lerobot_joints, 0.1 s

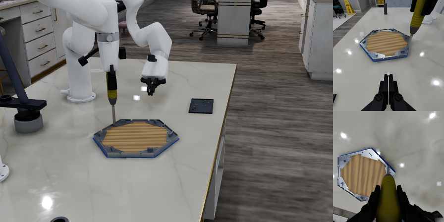R joints 81 4 -24 121 2 56 -151, 316 68 182, 0 0 -100, -45 89 0, 34. L joints -44 11 27 143 57 66 -150, 408 255 93, 0 -85 -53, -100 0 0, 2. Camera 814 -1153 620, -22 89 -39, 97 23 -2
{"right_j1.pos": 81.3, "right_j2.pos": 3.8, "right_j3.pos": -24.5, "right_j4.pos": 120.8, "right_j5.pos": 1.9, "right_j6.pos": 55.6, "right_j7.pos": -151.1, "right_grip.pos": 38, "left_j1.pos": -44.3, "left_j2.pos": 10.7, "left_j3.pos": 26.9, "left_j4.pos": 143.4, "left_j5.pos": 56.7, "left_j6.pos": 65.8, "left_j7.pos": -150.0, "left_grip.pos": 2}

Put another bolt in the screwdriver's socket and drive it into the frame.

{"right_j1.pos": 81.3, "right_j2.pos": 3.4, "right_j3.pos": -24.4, "right_j4.pos": 121.2, "right_j5.pos": 1.7, "right_j6.pos": 55.6, "right_j7.pos": -151.0, "right_grip.pos": 0, "left_j1.pos": -44.3, "left_j2.pos": 10.7, "left_j3.pos": 26.9, "left_j4.pos": 143.4, "left_j5.pos": 56.7, "left_j6.pos": 65.8, "left_j7.pos": -150.0, "left_grip.pos": 0}
